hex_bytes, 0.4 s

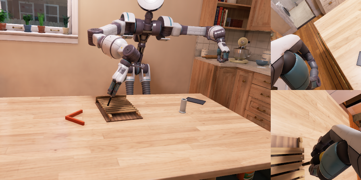R -101 386 1222, -34 90 27, -30 17 -94, 21, tips 23 39 152, 33 80 154, 9 81 154. L 718 234 1730, 0 100 0, -29 0 96, 0, tips 24 -50 133, 28 -64 135, 9 -54 88. Base. Camera 539, 2 29 96, 100 -8 0

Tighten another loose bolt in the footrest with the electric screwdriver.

71F78583883A9144CAF41800800800800800800800800800800800800800800800FFF800800800800800800800800800800800800
